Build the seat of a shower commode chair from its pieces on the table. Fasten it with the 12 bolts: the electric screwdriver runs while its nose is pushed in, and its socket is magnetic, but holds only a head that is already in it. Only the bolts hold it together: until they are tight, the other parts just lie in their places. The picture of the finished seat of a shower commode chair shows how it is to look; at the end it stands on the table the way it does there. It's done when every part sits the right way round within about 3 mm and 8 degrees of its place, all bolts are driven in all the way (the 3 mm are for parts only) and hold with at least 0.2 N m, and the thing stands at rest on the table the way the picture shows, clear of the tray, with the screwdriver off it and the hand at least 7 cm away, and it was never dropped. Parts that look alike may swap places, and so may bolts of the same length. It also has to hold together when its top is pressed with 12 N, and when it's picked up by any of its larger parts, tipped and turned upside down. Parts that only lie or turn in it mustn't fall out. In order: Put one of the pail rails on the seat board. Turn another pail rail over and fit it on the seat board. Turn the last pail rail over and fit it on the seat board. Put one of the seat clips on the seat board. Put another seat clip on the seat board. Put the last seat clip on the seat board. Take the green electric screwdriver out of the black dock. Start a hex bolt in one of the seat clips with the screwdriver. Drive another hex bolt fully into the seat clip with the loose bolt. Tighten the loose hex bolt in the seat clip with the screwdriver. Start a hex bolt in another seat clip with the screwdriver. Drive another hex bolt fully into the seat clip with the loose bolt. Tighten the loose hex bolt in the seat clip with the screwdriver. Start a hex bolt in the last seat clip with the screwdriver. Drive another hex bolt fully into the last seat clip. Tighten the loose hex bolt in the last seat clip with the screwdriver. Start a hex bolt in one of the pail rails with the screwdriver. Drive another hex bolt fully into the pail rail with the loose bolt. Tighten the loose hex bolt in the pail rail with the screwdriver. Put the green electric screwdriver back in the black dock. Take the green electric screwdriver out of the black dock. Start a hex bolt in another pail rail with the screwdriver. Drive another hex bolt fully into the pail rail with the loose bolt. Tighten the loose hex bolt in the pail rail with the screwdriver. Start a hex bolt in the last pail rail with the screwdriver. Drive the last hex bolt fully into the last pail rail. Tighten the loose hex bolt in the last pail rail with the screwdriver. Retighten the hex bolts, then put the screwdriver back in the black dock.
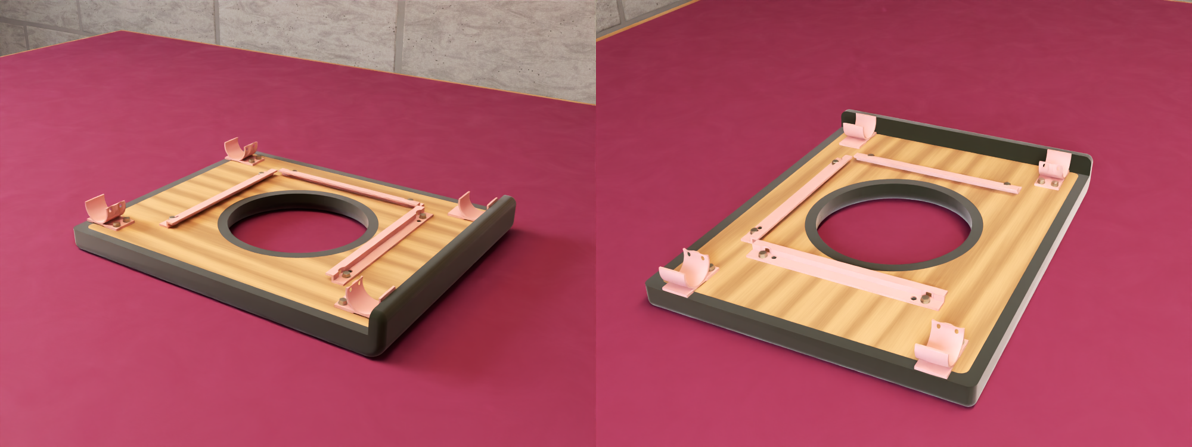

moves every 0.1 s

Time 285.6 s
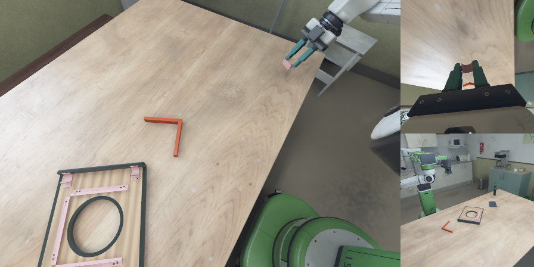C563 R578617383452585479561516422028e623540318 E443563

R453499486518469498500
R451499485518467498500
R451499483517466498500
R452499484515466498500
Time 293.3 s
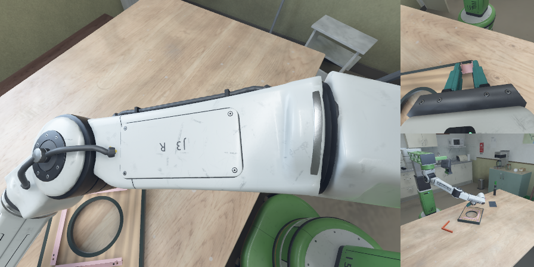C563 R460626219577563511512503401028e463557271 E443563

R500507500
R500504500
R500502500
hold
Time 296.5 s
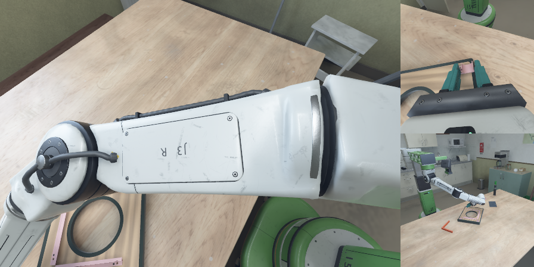C563 R459627219578562511512503401035e463559271 E443563

R500489500500500501500
R500483500
R499479500500500506500
R499477500499501512500
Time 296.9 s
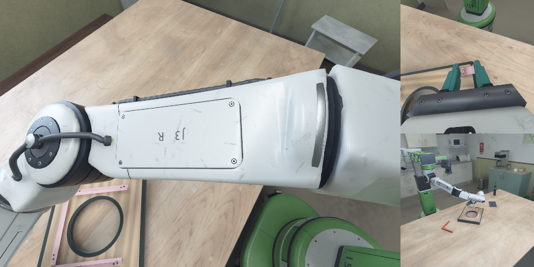C563 R459620219573567511512503401035e462554274 E443563

R500479500497501519500e497467532
R501484500496500526500
R501489500496500531500
R500492500496500533500
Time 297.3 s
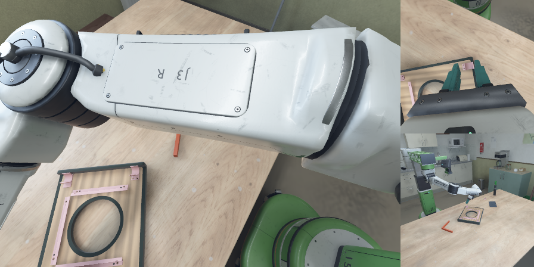C563 R460614219541591506510502401035e461540288 E443563

R500494500496500532500
R500495499496500529500
R500496500497500522500
R500497500498500514500
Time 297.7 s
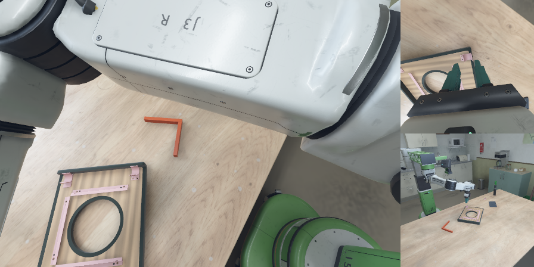C563 R460613219505600501510501400035e463528296 E443563

R500499500499500508500
hold
hold
hold
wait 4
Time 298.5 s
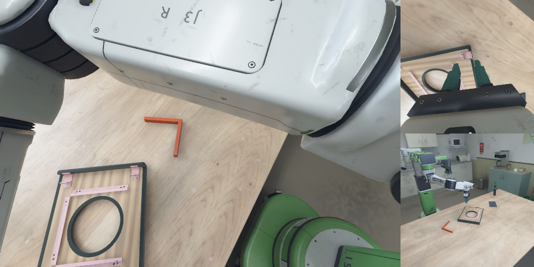C563 R460613219500600501510501400035e463526296 E443563

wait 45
R500498500
R500493500
R500485500
R500473499
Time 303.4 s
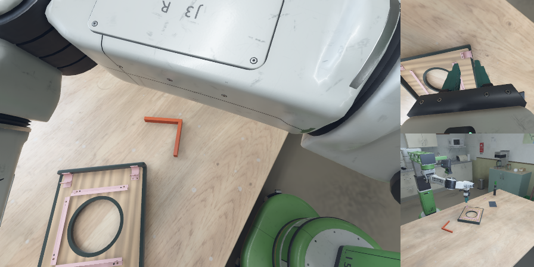C563 R459610219500600501510501400035e463524297 E443563

R500463499
R500457500
R501454500
R502453499
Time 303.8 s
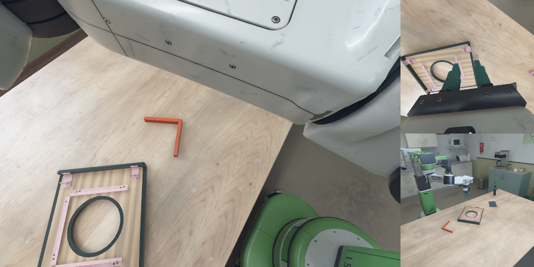C563 R460592218500600501510501400035e465513298 E443563

R502454499
R502456499
R501461500
R500471501
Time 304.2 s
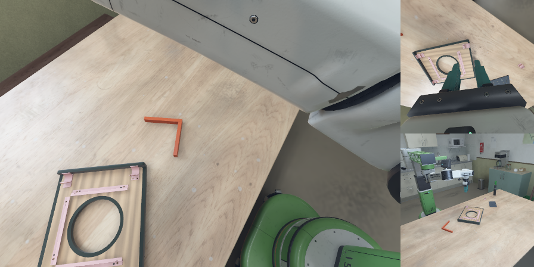C563 R460574218500600501510501400035e467503299 E443563

R500483501
R500492501
hold
hold
